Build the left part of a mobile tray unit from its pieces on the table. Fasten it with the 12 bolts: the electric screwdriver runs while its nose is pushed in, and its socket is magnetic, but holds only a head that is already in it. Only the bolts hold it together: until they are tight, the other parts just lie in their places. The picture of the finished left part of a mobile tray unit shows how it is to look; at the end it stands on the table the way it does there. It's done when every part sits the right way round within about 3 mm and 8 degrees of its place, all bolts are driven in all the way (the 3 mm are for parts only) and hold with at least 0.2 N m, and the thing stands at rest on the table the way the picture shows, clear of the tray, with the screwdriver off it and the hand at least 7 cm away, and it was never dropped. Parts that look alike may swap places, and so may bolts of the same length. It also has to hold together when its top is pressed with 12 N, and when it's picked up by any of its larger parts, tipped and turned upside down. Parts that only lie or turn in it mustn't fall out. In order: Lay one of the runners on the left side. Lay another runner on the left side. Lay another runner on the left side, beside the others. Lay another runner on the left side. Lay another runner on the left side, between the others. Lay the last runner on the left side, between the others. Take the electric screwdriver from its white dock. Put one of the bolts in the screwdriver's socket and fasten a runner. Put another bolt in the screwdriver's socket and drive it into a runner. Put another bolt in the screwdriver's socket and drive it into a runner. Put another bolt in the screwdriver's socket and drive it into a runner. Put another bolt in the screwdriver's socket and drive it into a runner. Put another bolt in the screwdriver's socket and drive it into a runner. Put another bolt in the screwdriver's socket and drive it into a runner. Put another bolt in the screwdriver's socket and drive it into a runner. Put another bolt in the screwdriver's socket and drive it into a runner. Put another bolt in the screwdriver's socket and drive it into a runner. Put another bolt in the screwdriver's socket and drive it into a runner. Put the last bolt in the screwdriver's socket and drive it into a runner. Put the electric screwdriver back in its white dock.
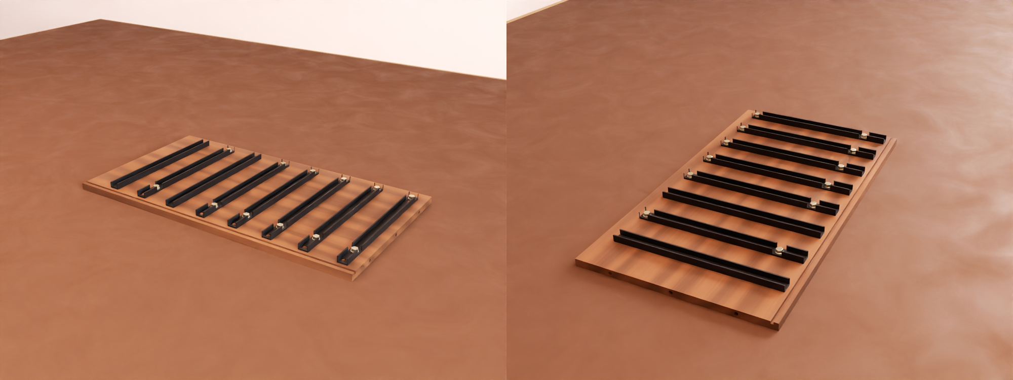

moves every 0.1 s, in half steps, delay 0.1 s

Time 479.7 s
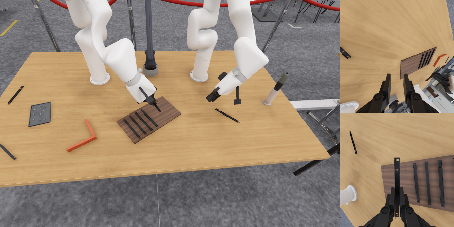C550 R489658398541591505422538450009e410550466 L565657406450586494431457442026e563548494

R503528510491486537500 L565544504512484464500
R501530508493486537500 L567544506510484466500
R501534510492486535500 L567544506510484465500
R503540510494488531500 L563544506510484465500
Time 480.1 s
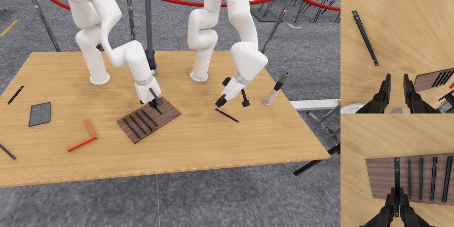C550 R490665400515599502421514440009e417552464 L580666406473596497431479431026e563549491

R503546512497490525500 L557544505508484467500
R504550514499492520500e550518494 L553544503504486469500
R503548512498496512500 L541544503503490475500
R503550510 L531548504504492481500
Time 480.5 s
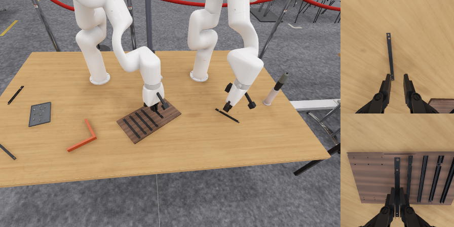C550 R491675403500600501424501435009e427556462 L591675407494600499436496424026e566549485

R500540502 L516544502502494488500
R500534502 L508540501
R502520500 L500526500
R500514500500500500500 L498518500
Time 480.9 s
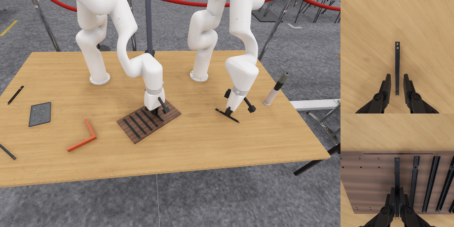C550 R491682403500600501424501435009e431558461 L594682407499600501438500422026e569550478

L498508500
hold
L500500500
hold
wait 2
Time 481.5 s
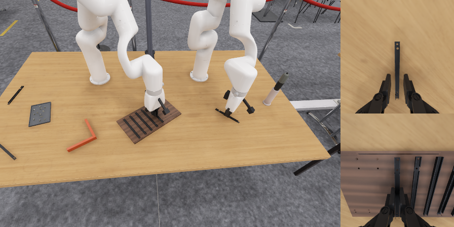C550 R491683403500600501424501435009e431558461 L593683407500600500438500422026e569551478

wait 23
R500502500 L500504500
R500506500 L500510500
R500508500 L500512500
R502506500 L502510500
R502504500 L502508498
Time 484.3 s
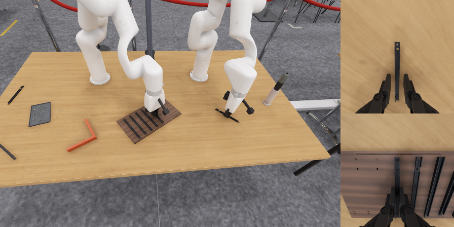C550 R491684403500600501424501435009e432558460 L593685407500600500438500422026e570551476

R500504500 L500506500
R500504500
L500502500
L500500498500500498474
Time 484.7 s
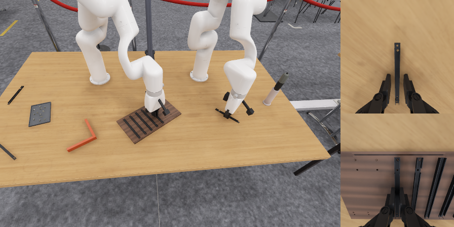C550 R491684403500600501424501435009e432559460 L594686407500600500438500422026e571551475

L500500500
hold
hold
hold
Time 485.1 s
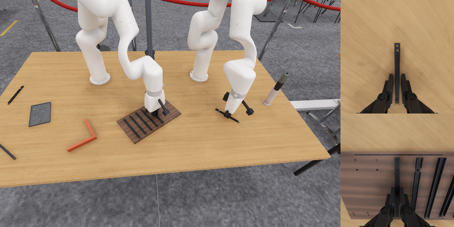C550 R491684403500600500424500435009e432559460 L594686407500600500438500422009e570551475

hold
hold
hold
hold
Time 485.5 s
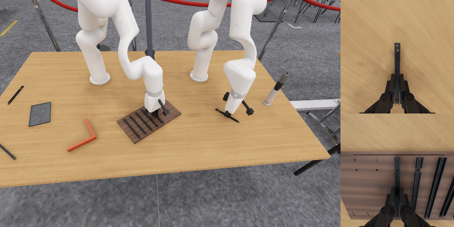C550 R491684403500600501424500435009e432559460 L594686407500600500438500422008e570551475

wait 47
R500500500500500500515 L500498500
R500500500500500500514 L500492500
R500498500 L498482500
R500494498 L498472498500502502500
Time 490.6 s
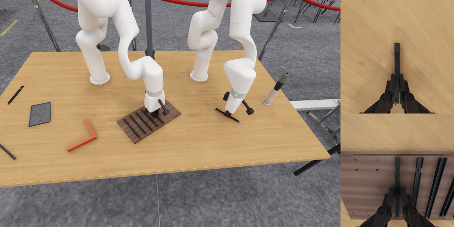C550 R491684403500600501424500435023e432559460 L593685407500600500438500422008e570551477

R499484496 L494468499500508502500
R498474496 L490466501500514500500
R489468489 L482472504500520500500
R475466479 L474478505500528500500
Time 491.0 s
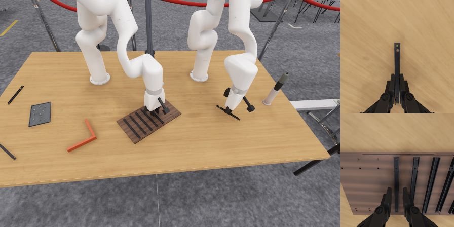C550 R491680402500600500424500435023e429557461 L591678407500600500430500428008e566549483

R453468464 L470484506500534500500
R440472453 L469488506500538500500
R425480447500500502503 L468488504500538500500
R416486442 L465490507502540500500
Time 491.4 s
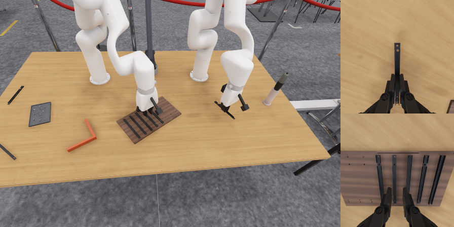C550 R478674393500600500424500435023e423554460 L585675408500600500414500449008e564549488

R416488442 L469492508502538500500
R410488439 L469492506500538500500
R408486439 L469492506500538502500
R408488441 L467492506500540502500
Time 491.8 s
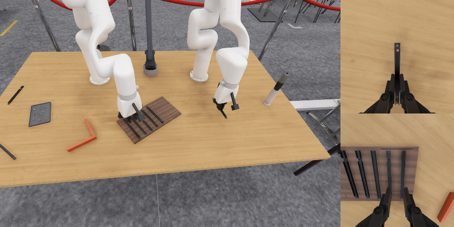C550 R459671380499600500424500435026e417553458 L578673410500600500403500476008e562548492

R408492443 L467492506500538500500
R402494440500498500500 L465494507500540500500
R402498444500496500500e497506480 L467494506500538500500
R400496446500494500500 L467496506500538502500
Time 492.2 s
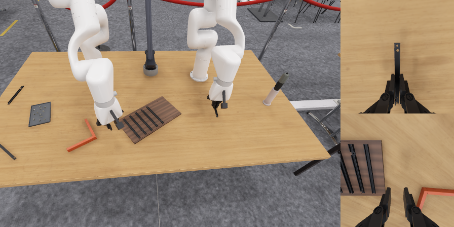C550 R439670368500600500425500434026e415554455 L571672412500600500400500504008e560548495

R401496452500494500500 L467494506500538500500
R401496452500492500500 L467494508500540500500
R402500458500490500500 L467494506500540500500
R396500461500492500500 L467494506500538502500
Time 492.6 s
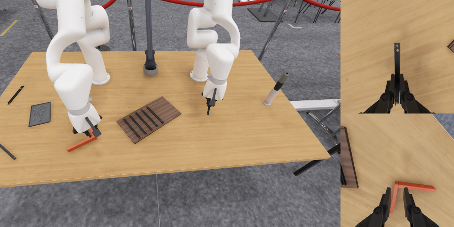C550 R418669358500600501429500429026e413555449 L564670413500600500406500533008e560549498

R393502463500492500500 L467496506500538502500
R399506466500492500500 L469496506500538500500
R393508469498492500500 L467498506500540500500
R395506471498492500500e490516465 L467498506500538500500e493500509
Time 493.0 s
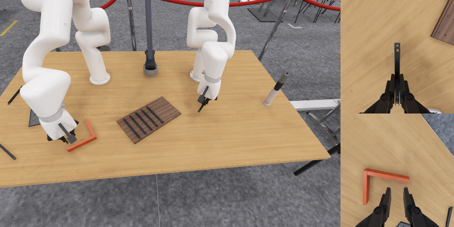C550 R396670351500600501433500425026e410558443 L557670414500600500419500558008e560549500

R390504472500492500500 L467498506500540500500
R392504473500492500500 L466500504500538500500
R392506473498492500500 L467502506500538502500
R392512477500490500500 L467502506500540502500
